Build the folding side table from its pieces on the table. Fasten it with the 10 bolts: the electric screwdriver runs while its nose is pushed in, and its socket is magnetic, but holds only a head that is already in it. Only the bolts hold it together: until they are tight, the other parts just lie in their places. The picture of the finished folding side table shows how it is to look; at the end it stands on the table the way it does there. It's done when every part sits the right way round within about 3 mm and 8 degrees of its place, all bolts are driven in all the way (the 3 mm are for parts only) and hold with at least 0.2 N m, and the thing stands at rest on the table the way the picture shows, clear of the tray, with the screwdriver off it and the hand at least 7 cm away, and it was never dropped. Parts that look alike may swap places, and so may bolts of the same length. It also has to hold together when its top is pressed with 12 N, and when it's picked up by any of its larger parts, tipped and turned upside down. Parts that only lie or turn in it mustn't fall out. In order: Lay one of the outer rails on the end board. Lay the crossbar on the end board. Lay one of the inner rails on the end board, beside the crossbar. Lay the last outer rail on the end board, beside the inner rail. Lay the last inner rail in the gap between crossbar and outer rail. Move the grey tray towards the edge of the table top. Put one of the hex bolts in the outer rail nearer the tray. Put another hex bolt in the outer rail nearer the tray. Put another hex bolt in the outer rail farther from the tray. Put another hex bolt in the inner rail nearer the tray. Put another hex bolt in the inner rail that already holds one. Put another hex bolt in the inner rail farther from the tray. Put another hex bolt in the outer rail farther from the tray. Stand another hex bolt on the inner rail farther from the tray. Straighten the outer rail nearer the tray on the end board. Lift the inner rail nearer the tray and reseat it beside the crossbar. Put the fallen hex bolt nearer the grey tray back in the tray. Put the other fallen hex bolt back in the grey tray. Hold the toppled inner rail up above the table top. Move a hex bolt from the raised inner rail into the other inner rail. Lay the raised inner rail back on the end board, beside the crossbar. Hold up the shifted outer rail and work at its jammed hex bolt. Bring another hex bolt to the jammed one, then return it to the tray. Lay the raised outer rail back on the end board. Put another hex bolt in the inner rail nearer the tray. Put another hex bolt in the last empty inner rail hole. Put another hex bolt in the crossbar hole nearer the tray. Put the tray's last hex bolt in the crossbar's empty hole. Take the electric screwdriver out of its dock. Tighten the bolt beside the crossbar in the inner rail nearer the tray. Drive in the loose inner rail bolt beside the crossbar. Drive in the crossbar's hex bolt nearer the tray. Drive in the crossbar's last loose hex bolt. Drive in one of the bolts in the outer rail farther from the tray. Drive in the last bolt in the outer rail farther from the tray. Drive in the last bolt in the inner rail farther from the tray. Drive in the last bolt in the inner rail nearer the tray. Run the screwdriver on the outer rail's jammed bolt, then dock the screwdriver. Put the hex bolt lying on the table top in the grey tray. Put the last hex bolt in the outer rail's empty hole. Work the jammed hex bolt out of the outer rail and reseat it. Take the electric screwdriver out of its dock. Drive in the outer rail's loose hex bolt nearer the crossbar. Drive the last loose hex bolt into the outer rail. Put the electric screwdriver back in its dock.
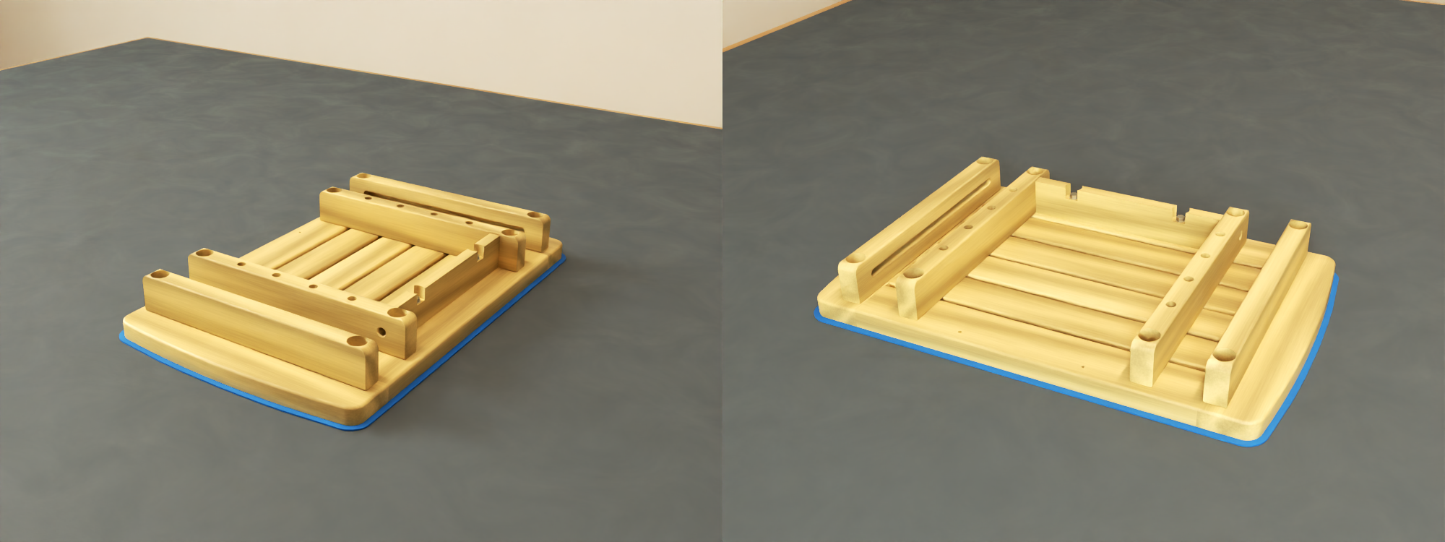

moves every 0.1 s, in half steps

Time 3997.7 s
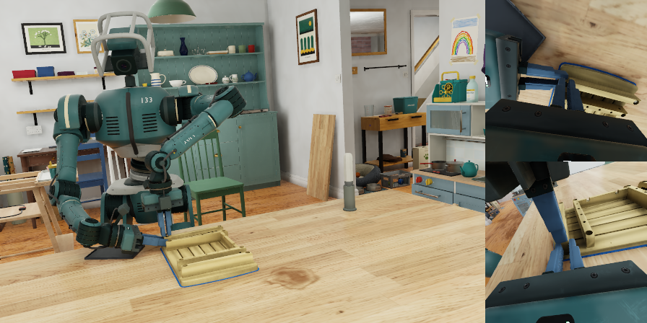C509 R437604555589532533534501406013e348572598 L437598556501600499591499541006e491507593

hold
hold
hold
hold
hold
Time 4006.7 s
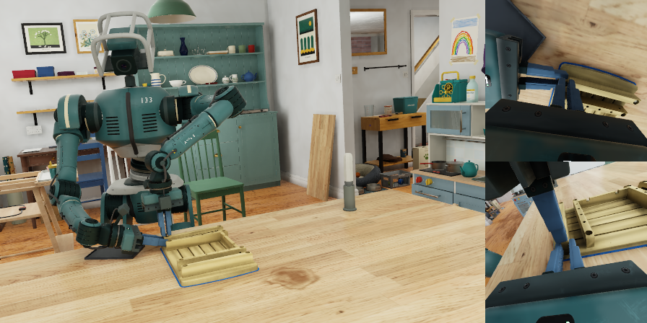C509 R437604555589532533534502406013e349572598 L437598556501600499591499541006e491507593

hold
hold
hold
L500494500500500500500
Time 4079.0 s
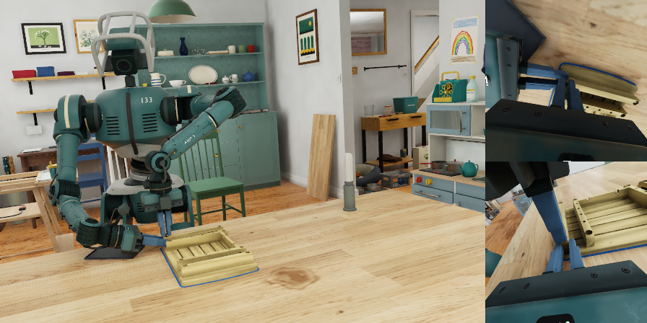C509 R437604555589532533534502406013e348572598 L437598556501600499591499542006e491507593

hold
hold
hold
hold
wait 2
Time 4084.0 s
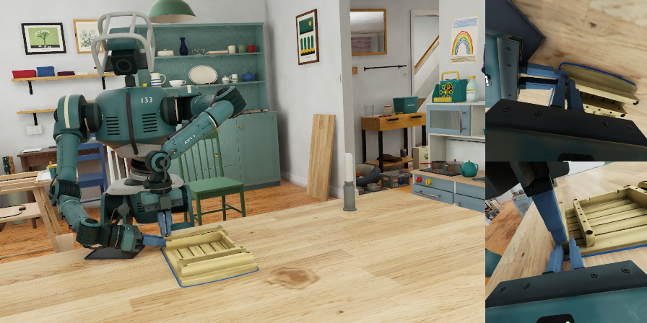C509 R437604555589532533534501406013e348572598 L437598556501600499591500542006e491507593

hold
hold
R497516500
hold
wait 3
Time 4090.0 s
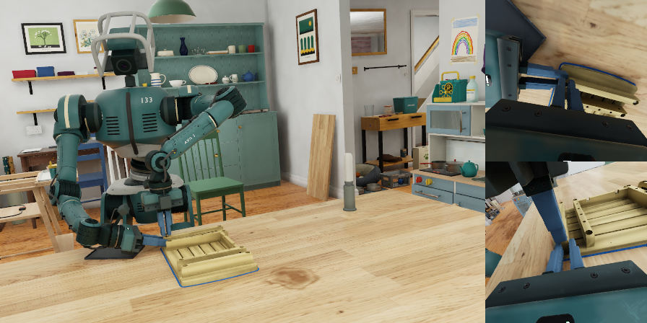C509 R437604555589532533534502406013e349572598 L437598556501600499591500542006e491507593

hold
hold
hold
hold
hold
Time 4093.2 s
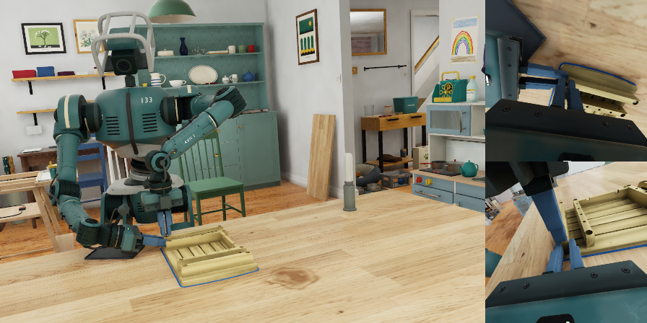C509 R437604555589532533534501406013e349572598 L437598556501600499591500542006e491507593

hold
hold
hold
hold
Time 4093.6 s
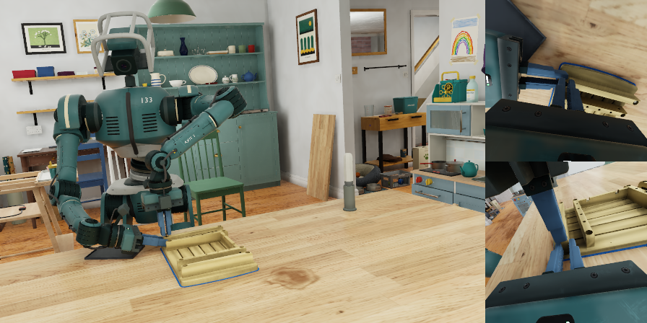C509 R437604555589532533534501406013e349572598 L437598556501600499591500542006e491507593

hold
hold
hold
hold
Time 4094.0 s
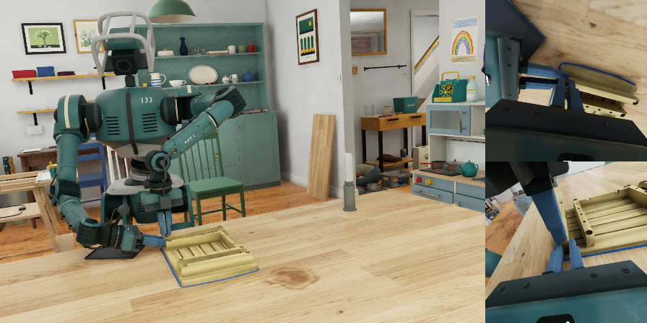C509 R437604555589532533534501406013e349572598 L437598556501600499591500542006e491507593

hold
hold
hold
hold
hold
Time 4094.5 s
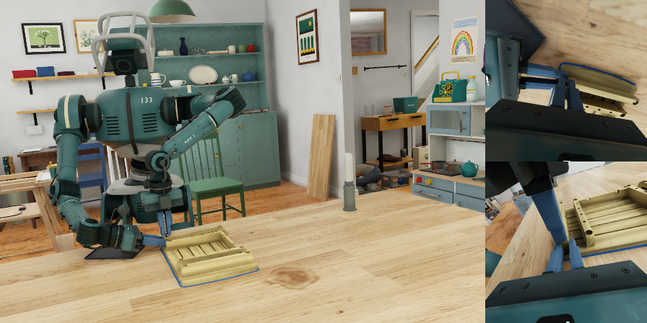C509 R437604555589532533534501406013e349572598 L437598556501600499591500542006e491507593

hold
hold
hold
hold
hold
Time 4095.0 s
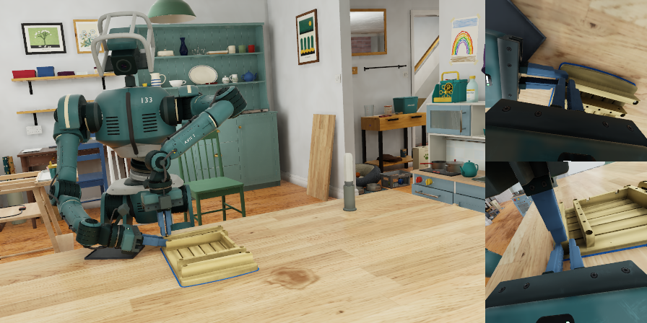C509 R437604555589532533534501406013e349572598 L437598556501600499591500542006e491507593

hold
R498516503 L500494500
hold
hold
hold
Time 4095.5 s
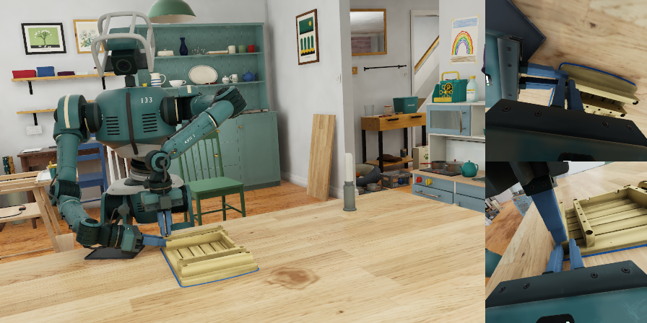C509 R437604555589532533534501406013e348572598 L437598556501600499591499542006e491507593

L498494499
hold
hold
hold
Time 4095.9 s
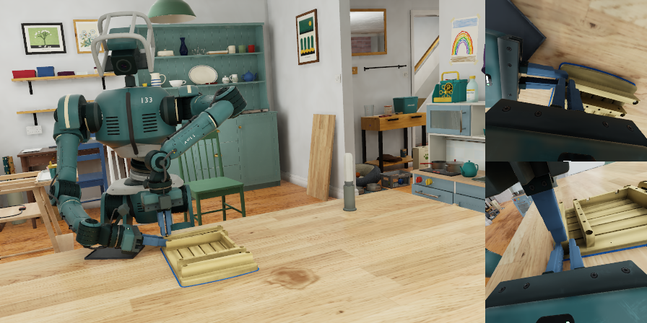C509 R437604555589532533534501406013e348572598 L437598556501600499591499542006e491507593

hold
hold
hold
hold
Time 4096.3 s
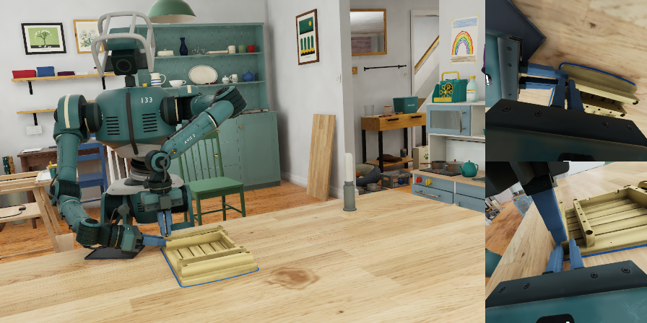C509 R437604555589532533534501406013e348572598 L437598556501600499591499542006e491507593

hold
hold
hold
hold
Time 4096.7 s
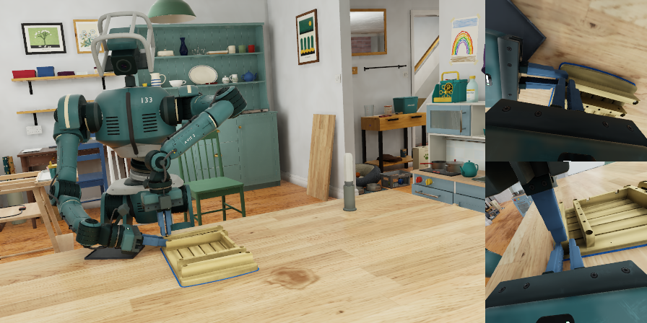C509 R437604555589532533534501406013e348572598 L437598556501600499591499542006e491507593

hold
hold
hold
hold
hold
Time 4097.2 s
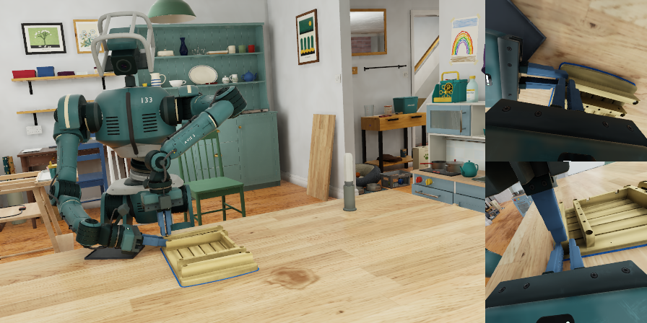C509 R437604555589532533534501406013e348572598 L437598556501600499591499542006e491507593

hold
hold
hold
hold
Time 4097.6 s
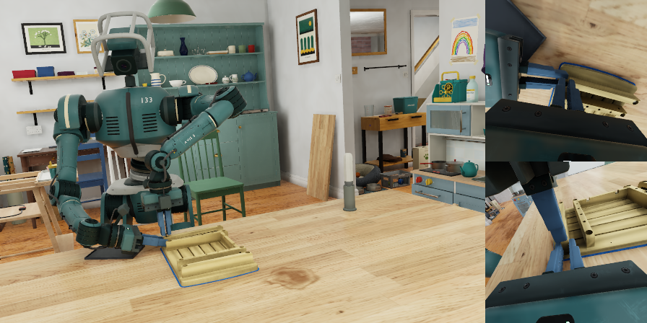C509 R437604555589532533534501406013e348572598 L437598556501600499591499542006e491507593

hold
hold
hold
hold
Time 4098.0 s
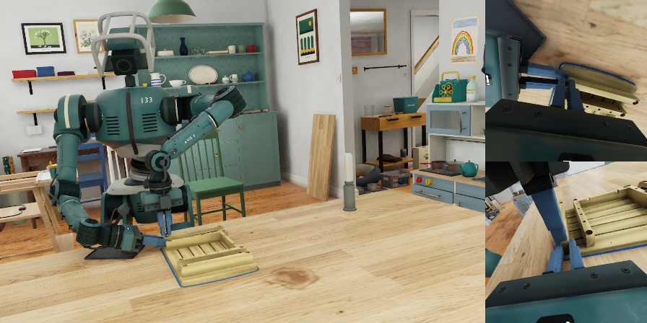C509 R437604555589532533534501406013e348572598 L437598556501600499591499542006e491507593

hold
hold
hold
hold
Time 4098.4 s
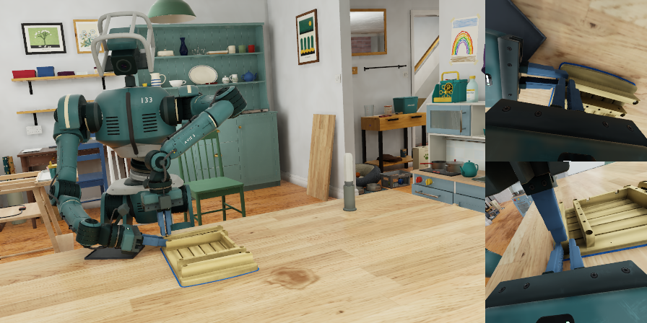C509 R437604555589532533534501406013e348572598 L437598556501600499591499542006e491507593

hold
hold
hold
hold
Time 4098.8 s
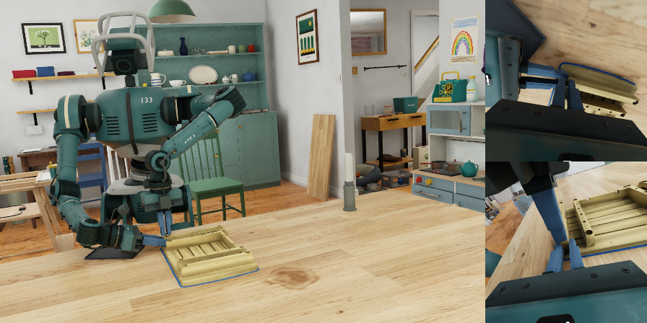C509 R437604555589532533534501406013e348572598 L437598556501600499591499542006e491507593

hold
hold
hold
hold
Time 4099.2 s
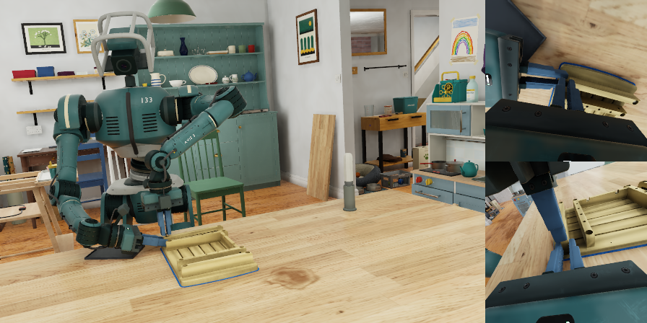C509 R437604555589532533534501406013e348572598 L437598556501600499591499542006e491507593

hold
hold
hold
hold
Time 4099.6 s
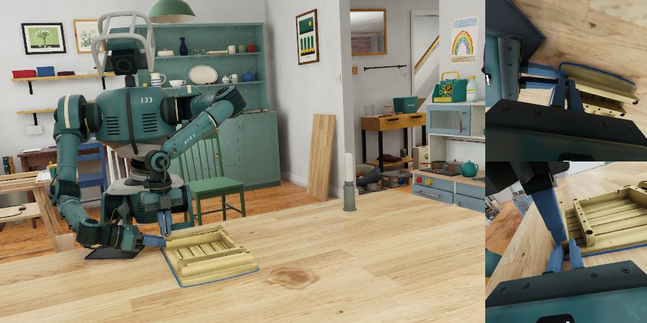C509 R437604555589532533534501406013e348572598 L437598556501600499591499542006e491507593

hold
hold
hold
hold
hold
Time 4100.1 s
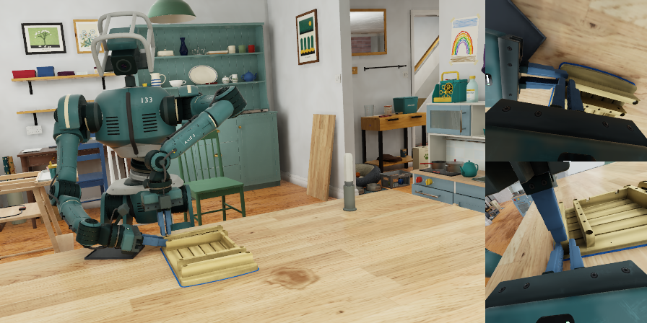C509 R437604555589532533534501406013e348572598 L437598556501600500591499542006e491507593

hold
hold
hold
hold
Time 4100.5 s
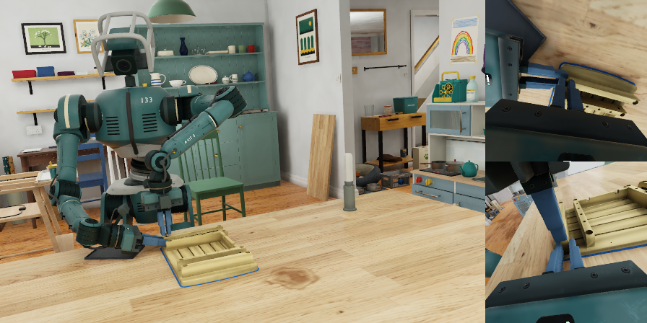C509 R437604555589532533534501406013e348572598 L437598556501600499591499542006e491507593

hold
hold
hold
hold
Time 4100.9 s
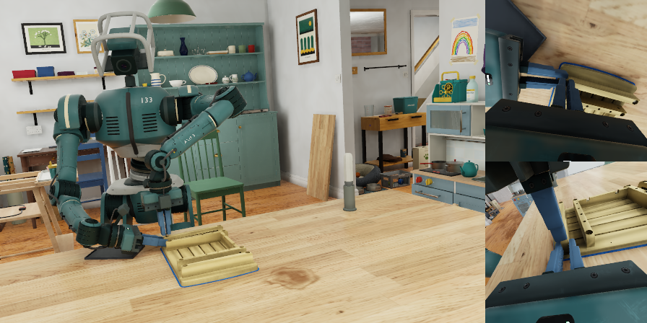C509 R437604555589532533534501406013e348572598 L437597556501600499591499542004e491507593

L500496500
R497514500
hold
hold
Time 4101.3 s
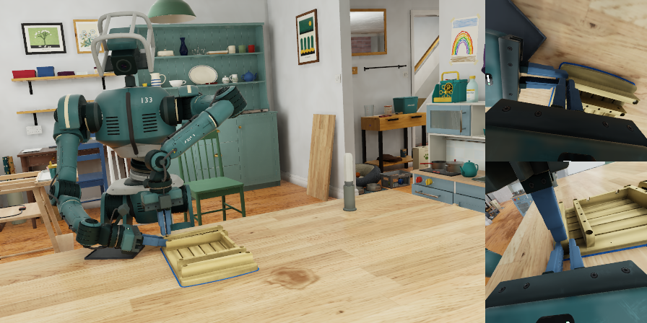C509 R437604555589532533534501406013e349572598 L437597556501600499591499542004e491507593

hold
hold
hold
L503494500
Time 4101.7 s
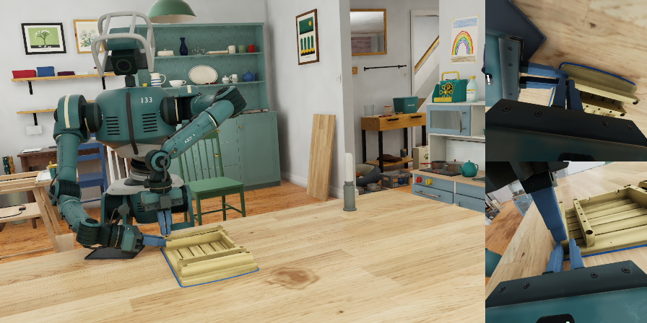C509 R437604555589532533534501406013e349572598 L437597556501600499591500542004e491507593

hold
hold
hold
L500496500
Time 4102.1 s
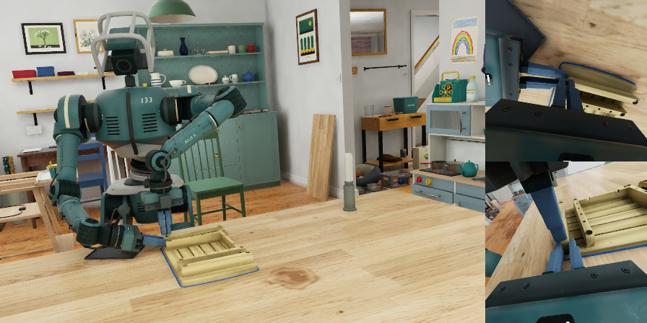C509 R437604555589532533534502406013e349572598 L437597556501600499591500542004e491507593

hold
hold
hold
hold
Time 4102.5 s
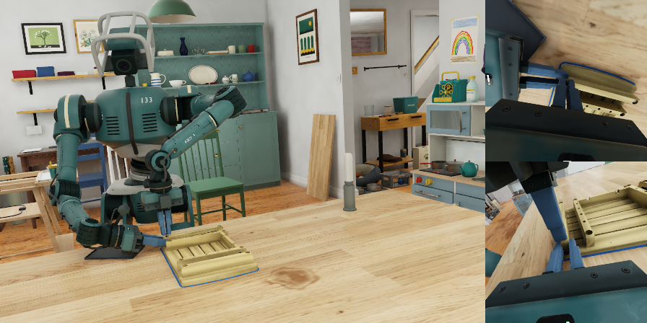C509 R437604555589532533534501406013e349572598 L437597556501600499591500542004e491507593

hold
hold
hold
hold
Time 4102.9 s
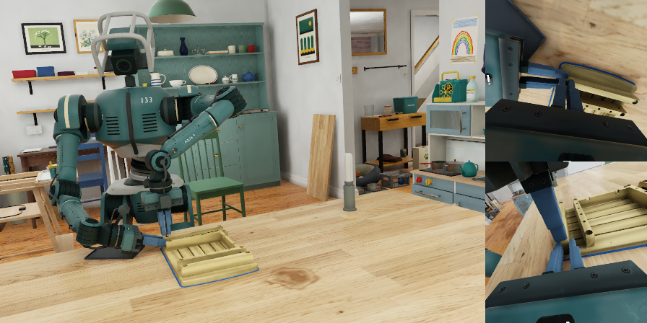C509 R437604555589532533534501406013e349572598 L437597556501600499591500542004e491507593

R496514502
hold
hold
hold
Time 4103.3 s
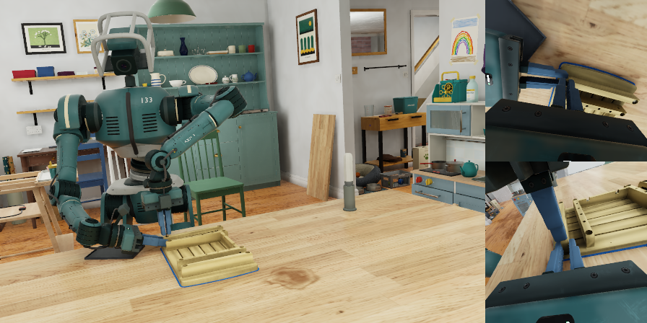C509 R437604555589532533534501406013e349572598 L437597556501600499591500542004e491507593

hold
hold
hold
hold
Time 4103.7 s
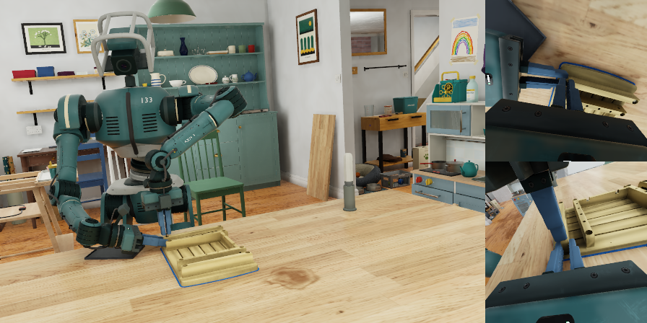C509 R437604555589532533534501406013e349572598 L437597556501600499591500542004e491507593

hold
hold
hold
hold
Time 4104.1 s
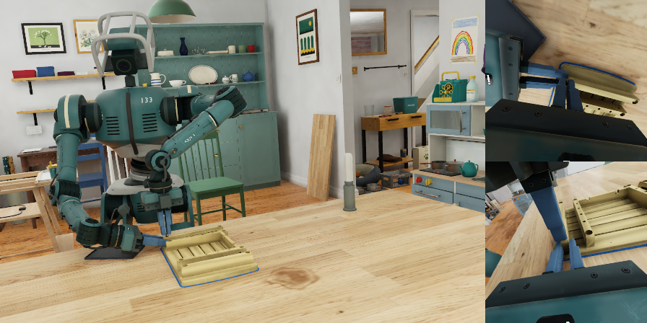C509 R437604555589532533534501406013e349572598 L437597556501600499591500542004e491507593

hold
hold
hold
hold
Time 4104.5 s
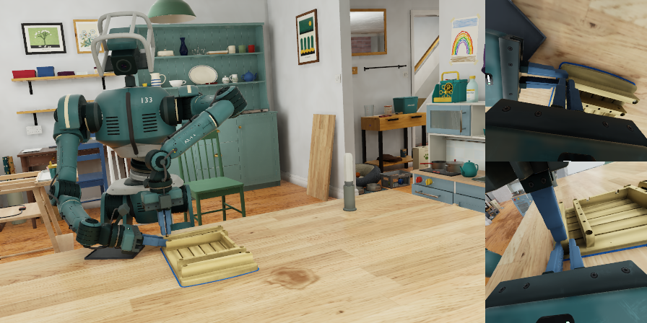C509 R437604555589532533534501406013e349572598 L437597556501600499591500542004e491507593

hold
hold
hold
hold
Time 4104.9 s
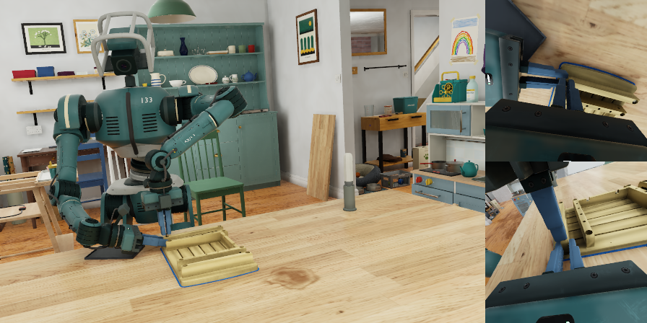C509 R437604555589532533534501406013e349572598 L437597556501600499591500542004e491507593

hold
hold
hold
hold
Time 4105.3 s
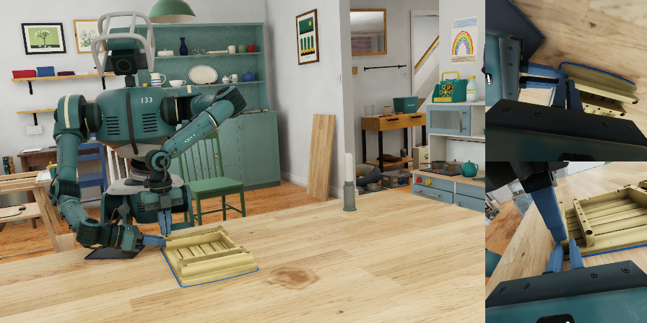C509 R437604555589532533534501406013e349572598 L437597556501600499591500542004e491507593

hold
hold
hold
hold
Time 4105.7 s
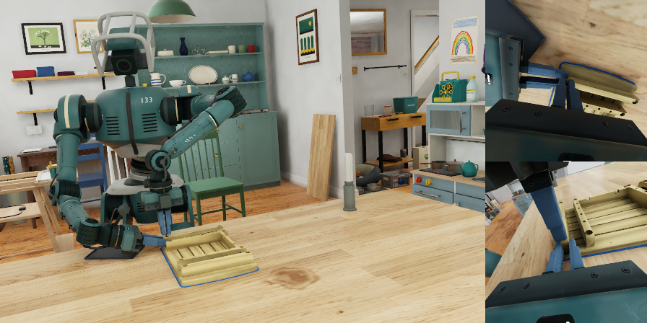C509 R437604555589532533534501406013e349572598 L437597556501600499591500542004e491507593

hold
hold
hold
hold
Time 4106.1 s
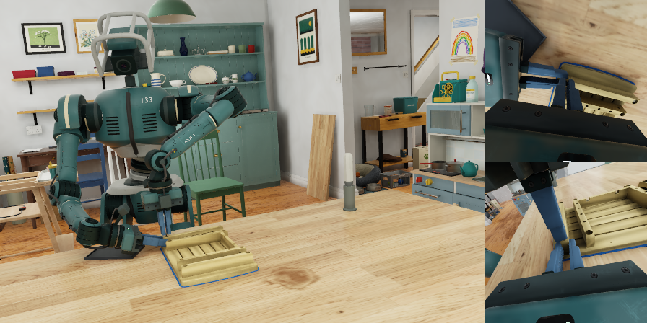C509 R437604555589532533534501406013e349572598 L437597556501600499591499542004e491507593

hold
hold
hold
hold
hold
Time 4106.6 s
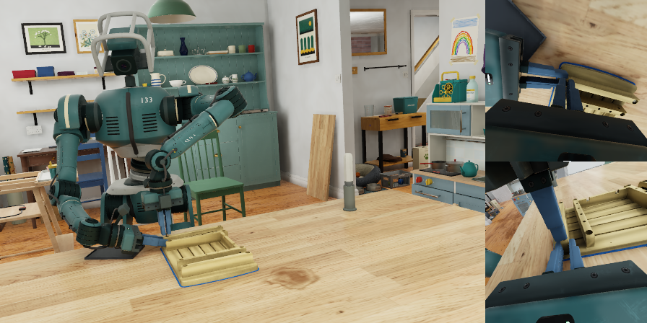C509 R437604555589532533534501406013e349572598 L437597556501600499591500542004e491507593

hold
hold
L500496500
hold
